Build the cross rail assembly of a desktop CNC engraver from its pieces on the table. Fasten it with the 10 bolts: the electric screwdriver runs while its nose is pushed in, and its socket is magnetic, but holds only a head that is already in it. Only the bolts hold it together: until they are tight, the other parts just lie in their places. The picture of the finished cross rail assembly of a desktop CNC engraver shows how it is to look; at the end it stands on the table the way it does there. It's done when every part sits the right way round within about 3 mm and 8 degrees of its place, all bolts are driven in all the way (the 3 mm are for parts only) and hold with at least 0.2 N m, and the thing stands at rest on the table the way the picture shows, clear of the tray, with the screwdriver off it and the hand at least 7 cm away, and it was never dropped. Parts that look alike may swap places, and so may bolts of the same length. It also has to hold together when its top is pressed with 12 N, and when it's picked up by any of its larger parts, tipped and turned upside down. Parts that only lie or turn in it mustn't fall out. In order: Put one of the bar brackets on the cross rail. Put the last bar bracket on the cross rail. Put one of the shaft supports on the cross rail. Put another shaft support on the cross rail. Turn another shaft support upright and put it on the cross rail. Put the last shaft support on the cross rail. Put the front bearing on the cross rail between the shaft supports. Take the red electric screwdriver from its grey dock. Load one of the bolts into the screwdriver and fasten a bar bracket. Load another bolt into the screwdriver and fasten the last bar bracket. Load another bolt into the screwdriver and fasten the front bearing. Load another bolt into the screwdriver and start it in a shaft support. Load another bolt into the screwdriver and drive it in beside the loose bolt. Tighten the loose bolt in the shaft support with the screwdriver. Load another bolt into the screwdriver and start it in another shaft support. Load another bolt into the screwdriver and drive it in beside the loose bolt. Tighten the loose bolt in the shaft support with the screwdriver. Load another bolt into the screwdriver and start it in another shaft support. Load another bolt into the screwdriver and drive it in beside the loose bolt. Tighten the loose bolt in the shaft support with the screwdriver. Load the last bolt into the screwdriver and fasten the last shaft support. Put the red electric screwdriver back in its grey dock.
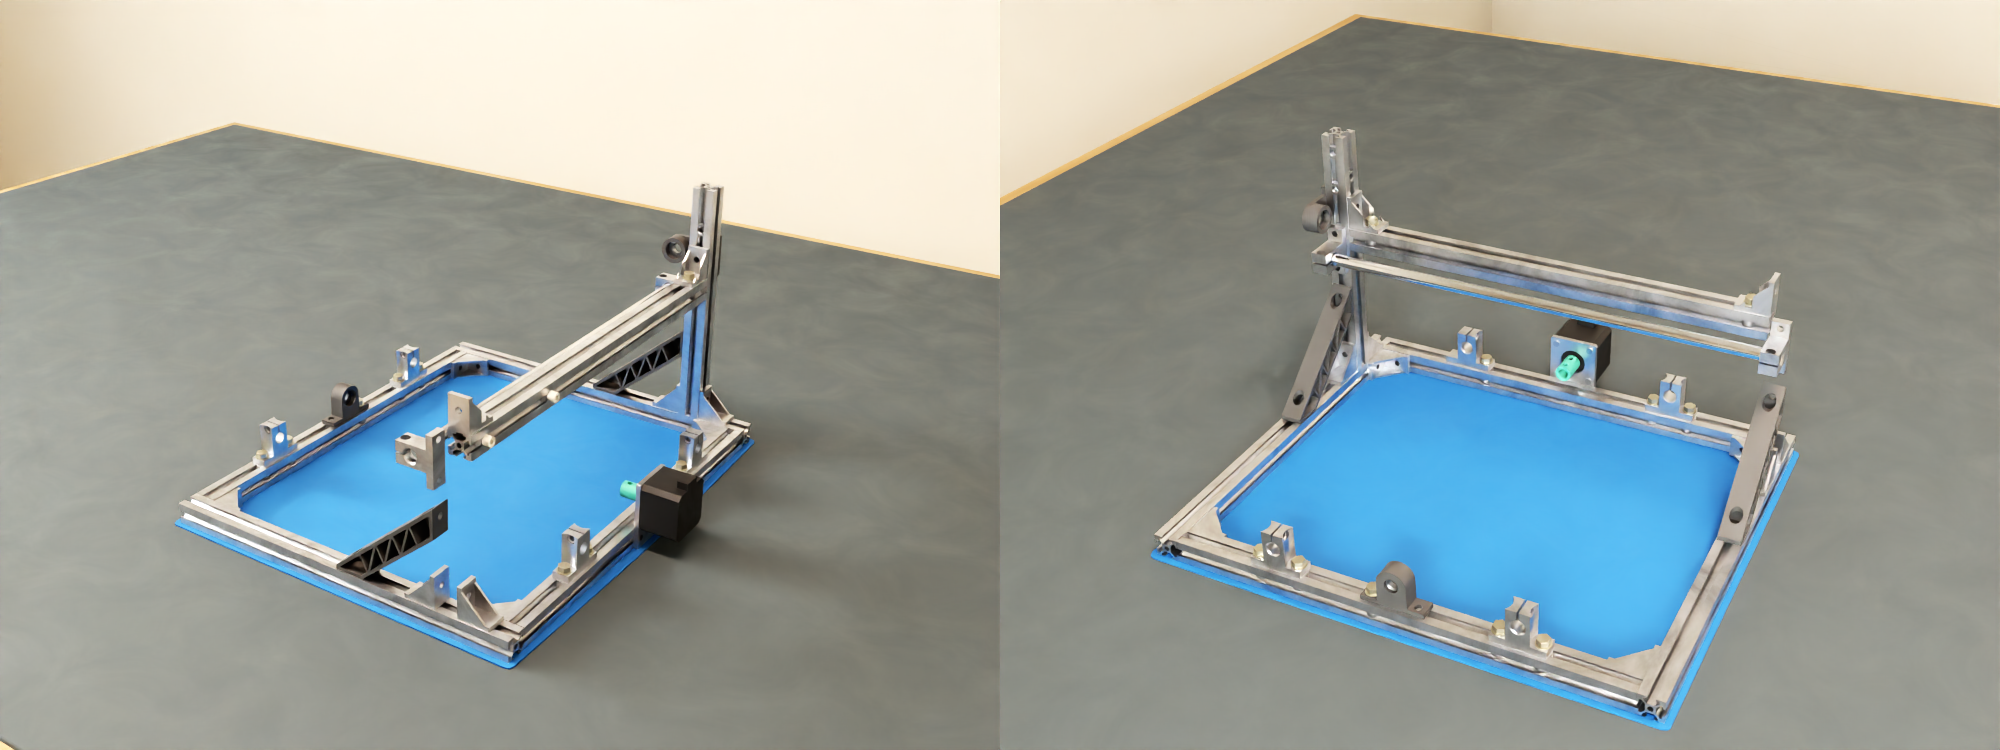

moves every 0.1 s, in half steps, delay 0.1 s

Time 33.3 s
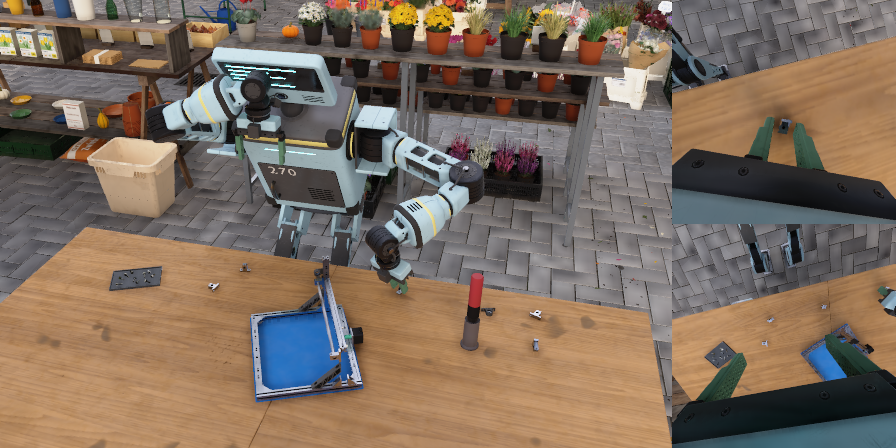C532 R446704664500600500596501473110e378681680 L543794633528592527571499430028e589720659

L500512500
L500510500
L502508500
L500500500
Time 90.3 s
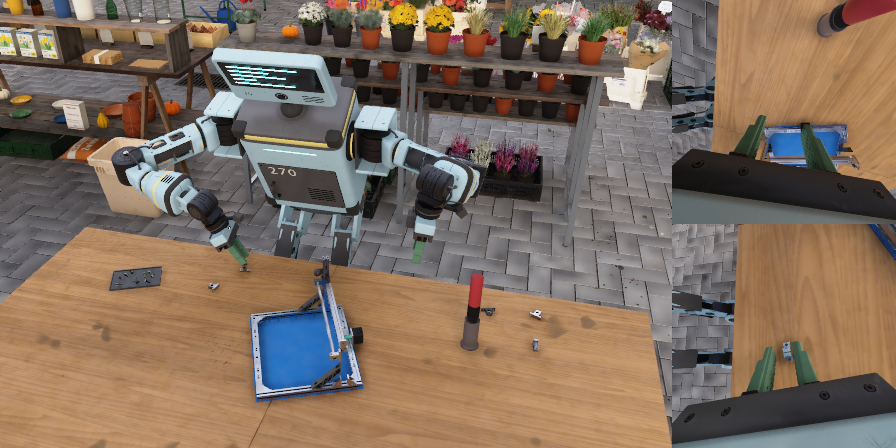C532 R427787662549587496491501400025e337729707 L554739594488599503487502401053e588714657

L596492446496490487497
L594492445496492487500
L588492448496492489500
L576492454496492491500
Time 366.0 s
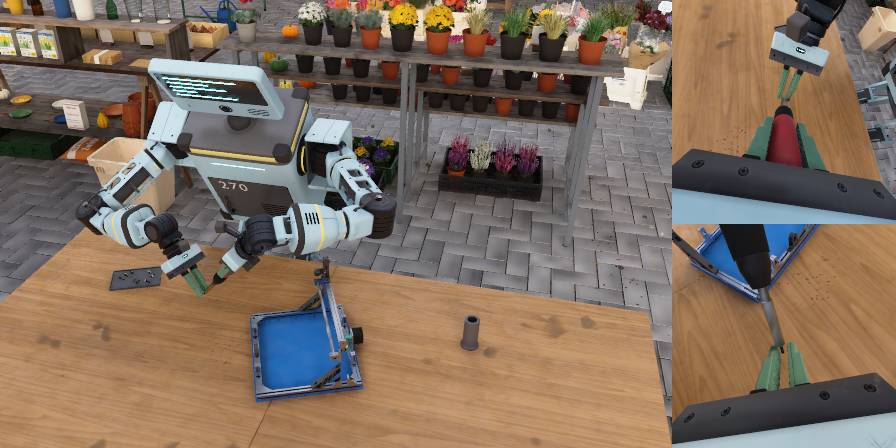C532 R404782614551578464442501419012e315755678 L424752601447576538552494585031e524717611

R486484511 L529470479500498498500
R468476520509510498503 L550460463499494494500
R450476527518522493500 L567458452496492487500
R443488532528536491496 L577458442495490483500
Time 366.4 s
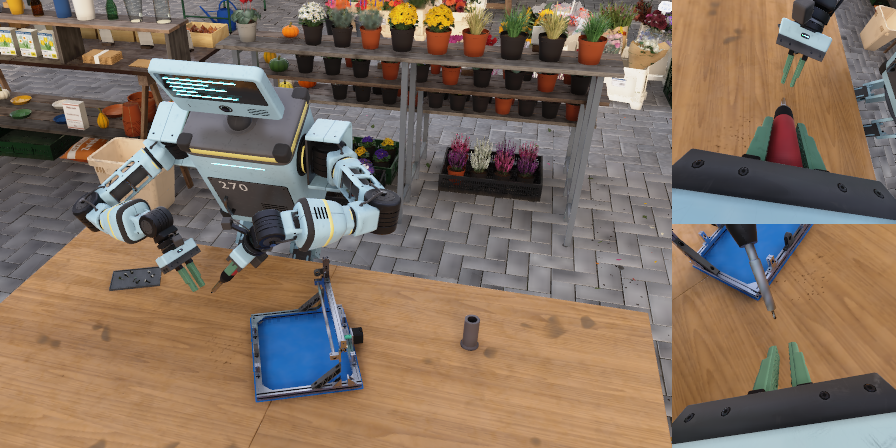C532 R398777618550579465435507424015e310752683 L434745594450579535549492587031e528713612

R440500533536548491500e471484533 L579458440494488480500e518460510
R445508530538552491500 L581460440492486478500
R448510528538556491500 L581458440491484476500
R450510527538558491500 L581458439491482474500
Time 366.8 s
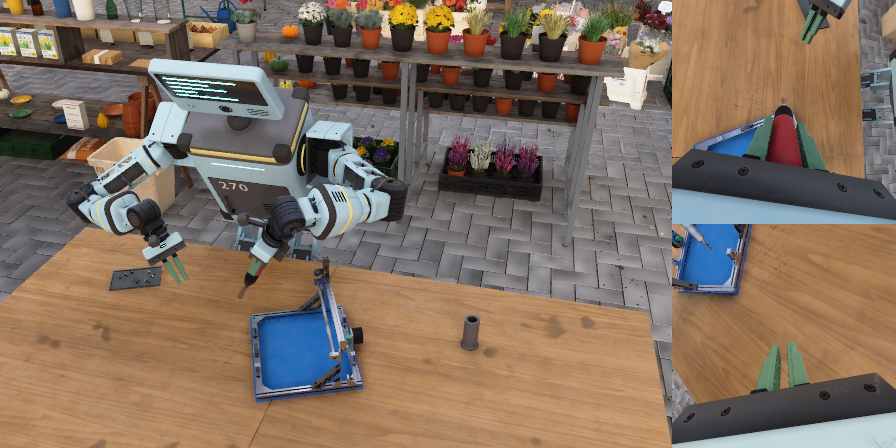C532 R385778625543585469414528459011e304750690 L452736581461588526538490592031e531705614

R452508525538558493500 L582458437489482471500
R455508524536560495500 L585458439487480471500e500458508
R457508524534562494500e487488516 L587456442485478473500
R457508524533562496500 L587458440485478475500
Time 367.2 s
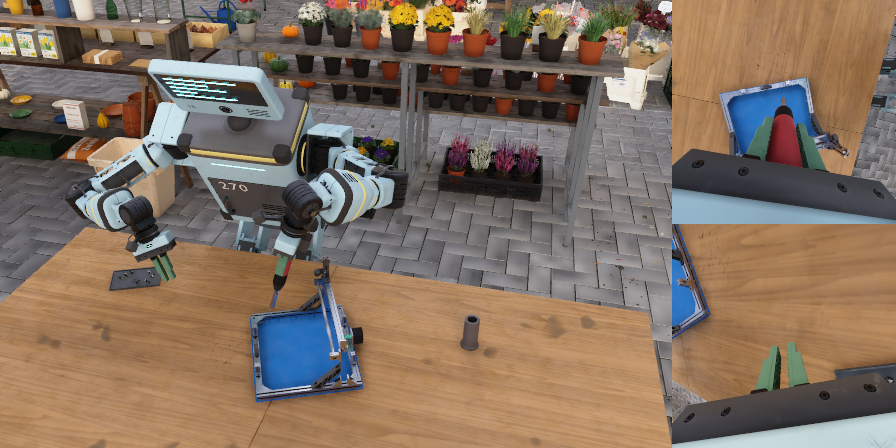C532 R375780630534591476408537509011e301748694 L470727568477596513522492597031e531697616

R457508522531562498500 L583462439487480475500
R457510522529564498500 L584468435486482477500
R457508522529564500500 L584472435486482479500
R457508522526564501500 L581480439487484483500e488478500
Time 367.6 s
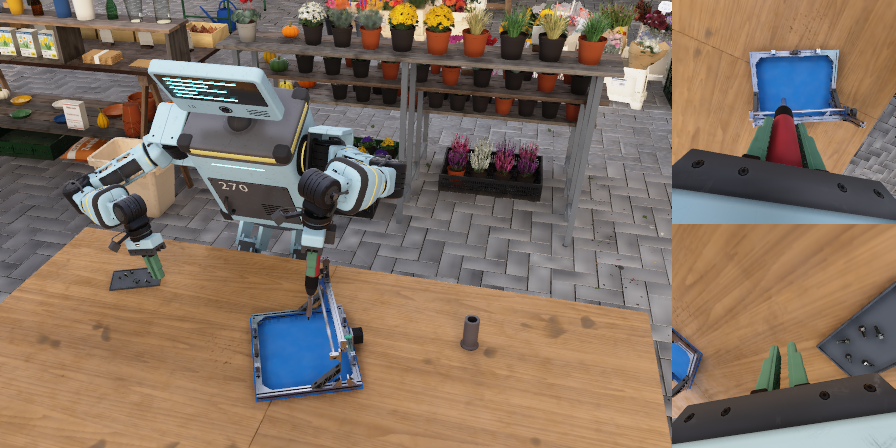C532 R365782635524596484428529563011e299747698 L491719553494600500505500600031e529692616

R455508522524566503500 L573490441489488486500
R455510524524566503500 L551508457
R454510526522566504500 L525526476497498495500
R452510525519568506500 L510522490
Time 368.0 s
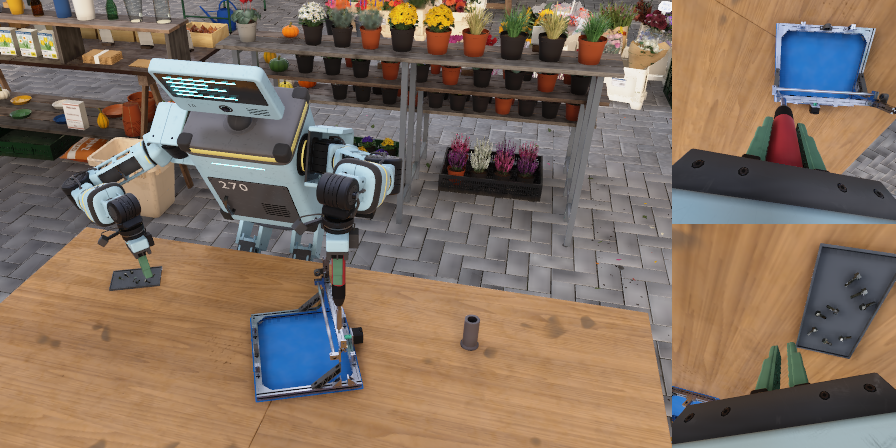C532 R356784640515598490461516591011e298745702 L500721546499600496502504600031e527691616

R452510527519568506500 L504508499
R448512528517566507500
R444512528515566509500
R444514528513564509500 L498498500
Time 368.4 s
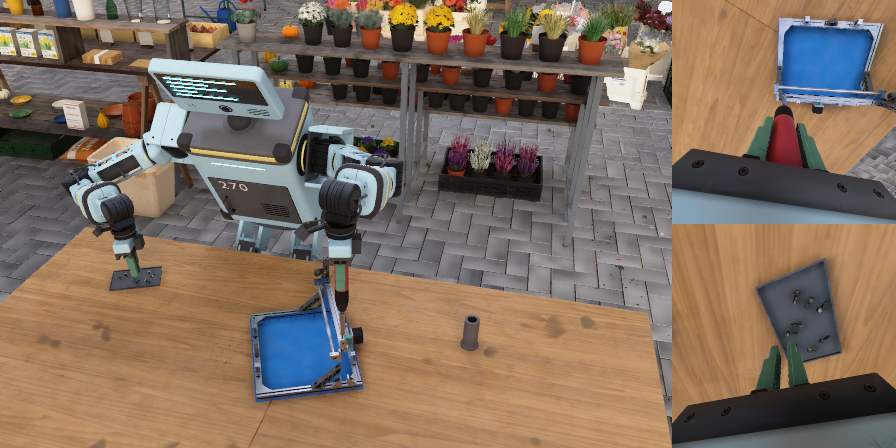C532 R345786646506600496510503599011e295744708 L500723546499600496502504600031e528692616

R446514526510558510500
R459520522507540507500
R473524515503520505500
R488518508502508502500e496492509
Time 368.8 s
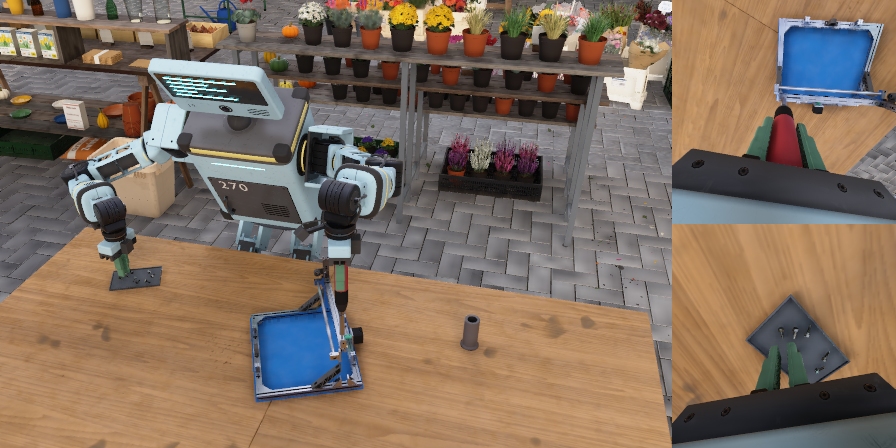C532 R336790650500600501540499592011e294742714 L500723546500600496502504600031e528692616

hold
hold
R500500500
hold
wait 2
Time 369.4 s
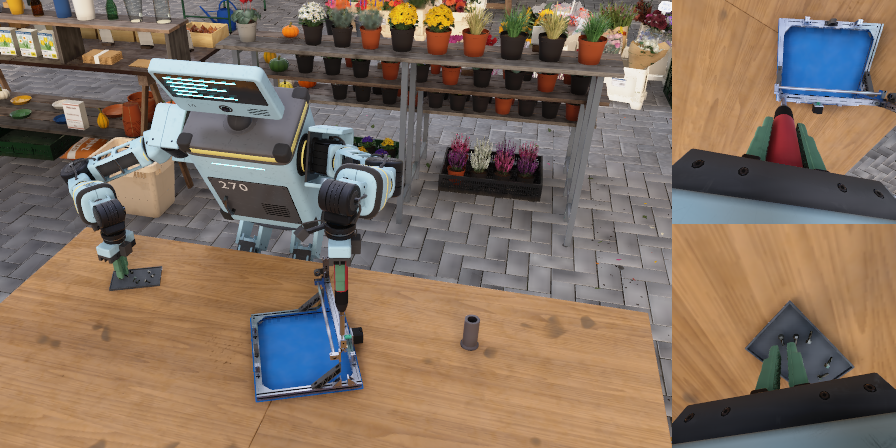C532 R336791650500600501541499591011e293741714 L500723546500600496502504600031e528692616

hold
hold
hold
hold
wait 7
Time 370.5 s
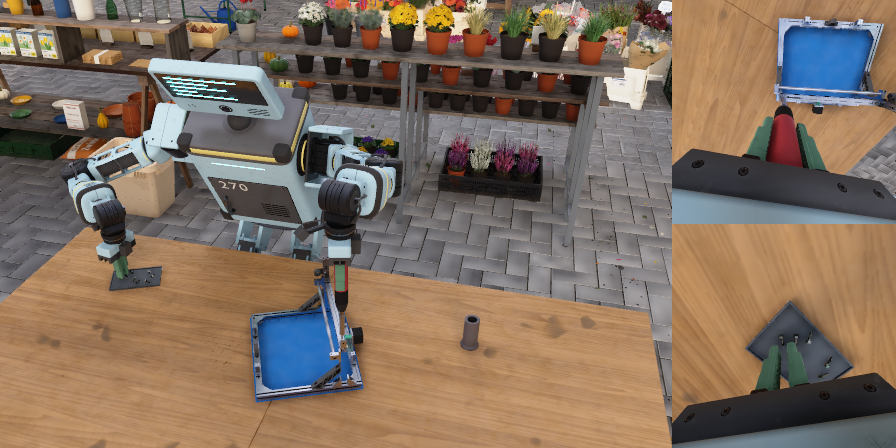C532 R336791650500600501541499591011e293741714 L500723546500600496502504600031e528692616

hold
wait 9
L500500500
L500506498
L501510496
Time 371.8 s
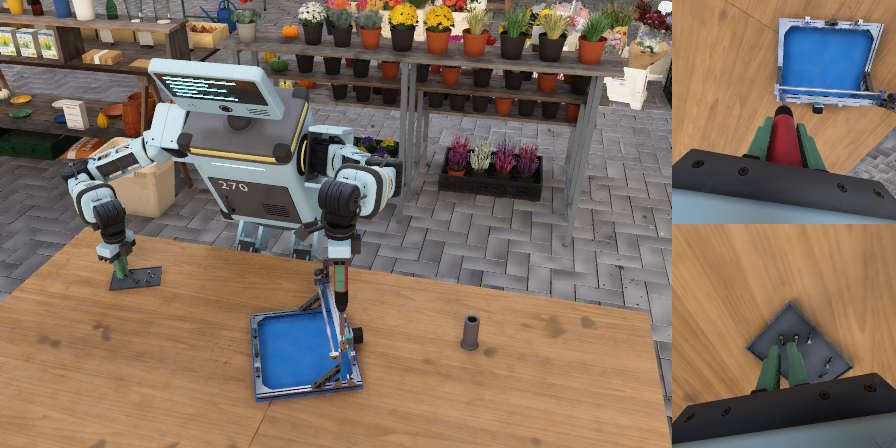C532 R336791650500600501541499591011e293741714 L500723545500600496502504600031e528692615

L500510498
L500508500
L500508502
L500508502
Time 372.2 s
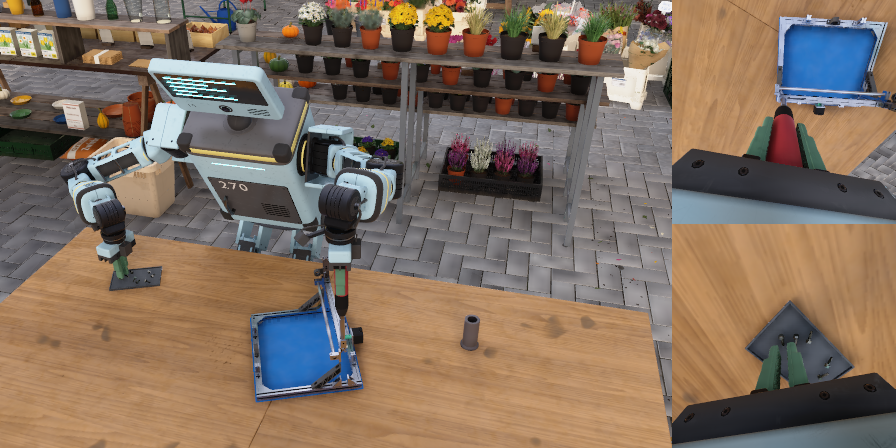C532 R336791650500600501541499591011e293741714 L500726545500600496502504600031e528693615

L500498500
hold
hold
hold
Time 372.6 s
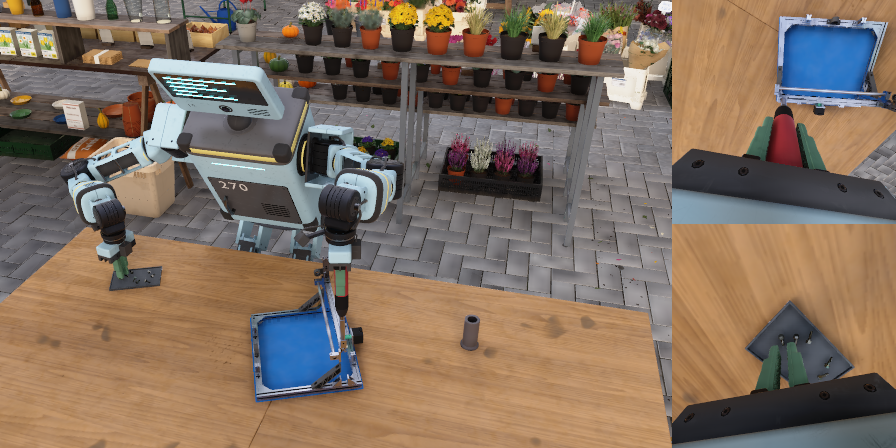C532 R336791650500600501541499591011e293741714 L500726545500600496502504600031e528693615

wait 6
L500502500
L500508502
L500498500
hold
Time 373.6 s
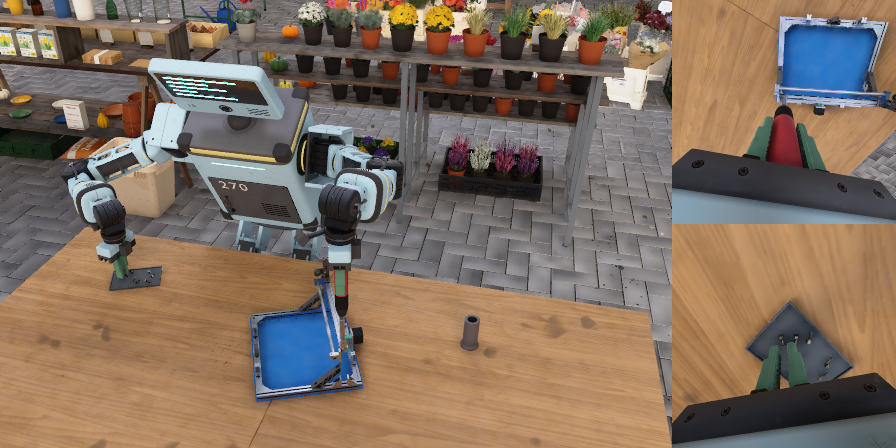C532 R336791650500600501541499591011e293741714 L500726545500600495502505600031e528693615

hold
hold
hold
hold
hold
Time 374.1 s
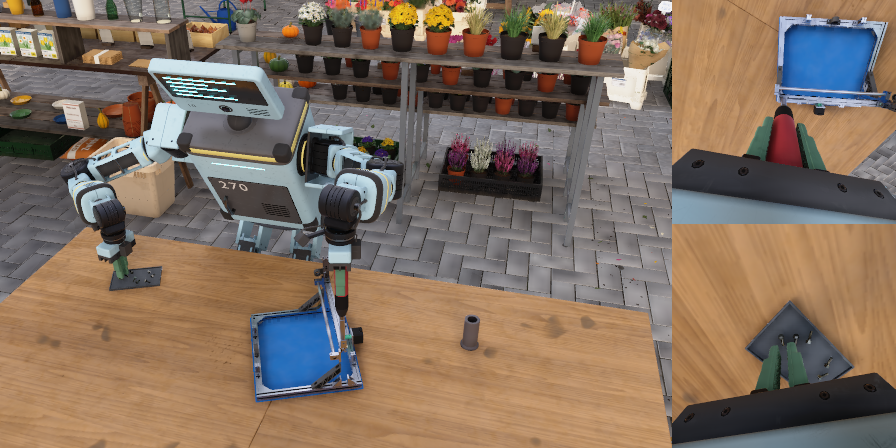C532 R336791650500600501541499591011e293741714 L500726545500600496502504600031e528694615

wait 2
L500498502
L500496502
L500494502
hold
L500498502
L500502502
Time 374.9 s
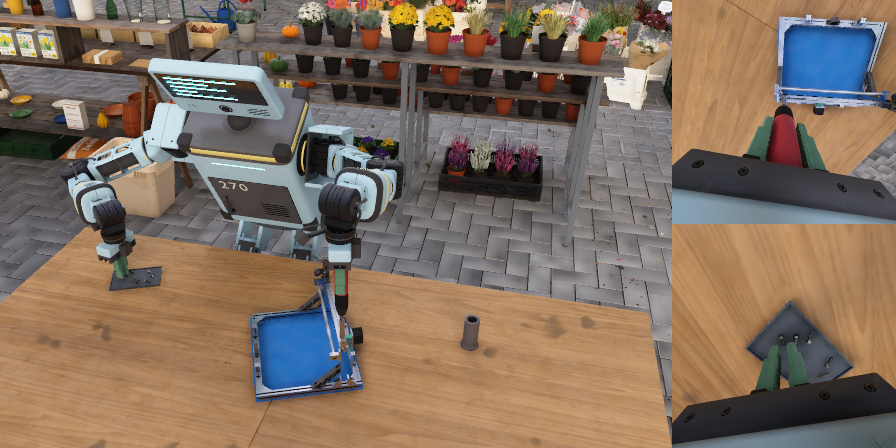C532 R336791650500600501541499591011e293741714 L500725545500600496502504600031e528693615

L500508502
L502510500
L500498500
hold
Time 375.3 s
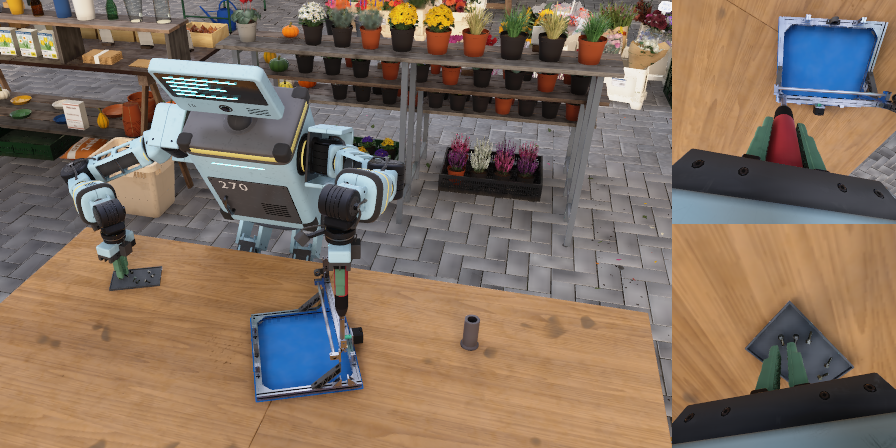C532 R336791650500600501541499591011e293741714 L500725546499600496501504600031e529694616

hold
hold
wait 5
L500496500
L500494500
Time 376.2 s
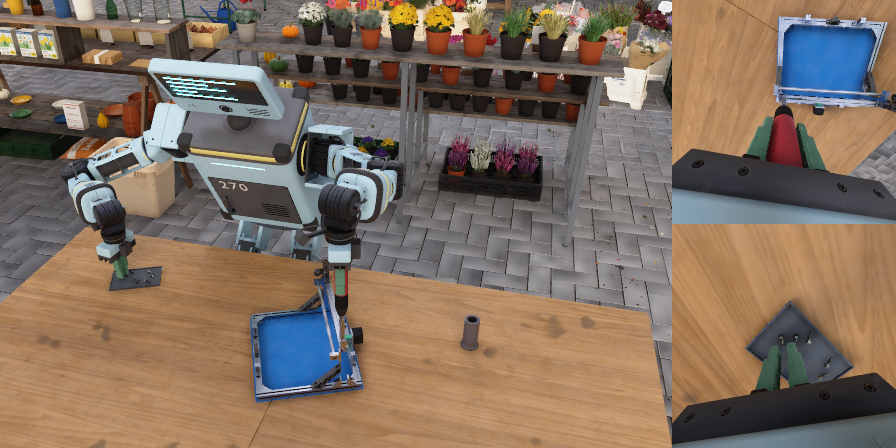C532 R336791650500600501541499591011e293741714 L500726545500600496502504600031e528694615

L502494502
L502496502
L502500500
L500506498
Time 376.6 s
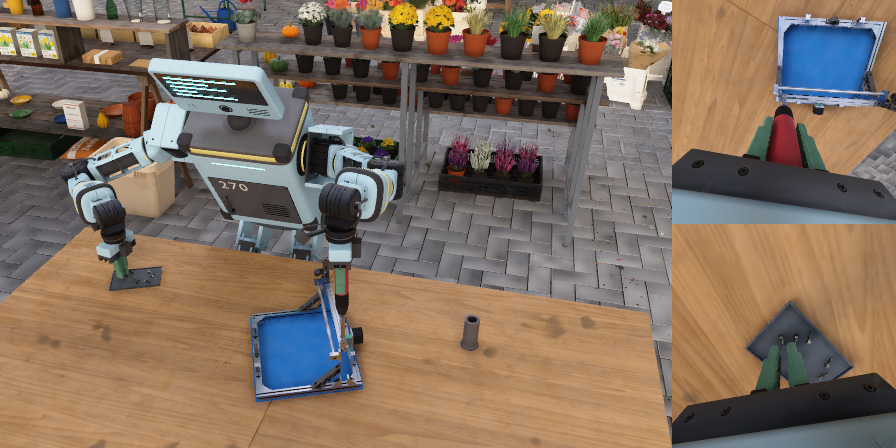C532 R336791650500600501541499591011e293741714 L500725546500600496502504600031e529694616

L500510500
L500498500
hold
hold
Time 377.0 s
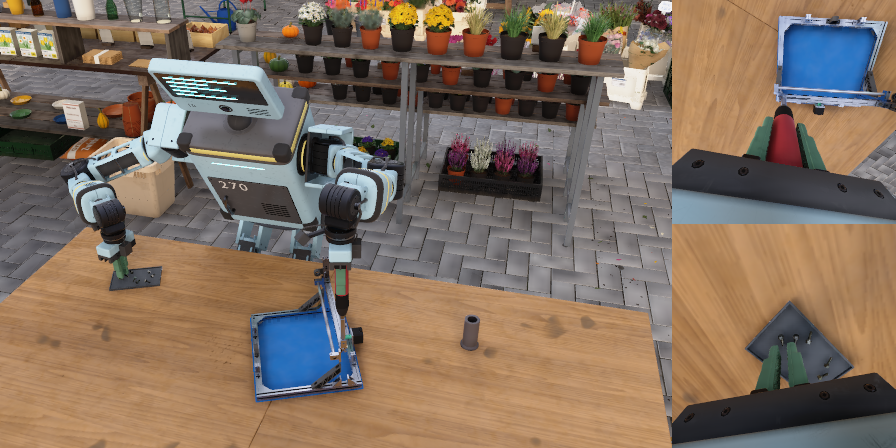C532 R336791650500600501541499591011e293741714 L500726545500600496502504600031e529694616

hold
hold
hold
hold
hold
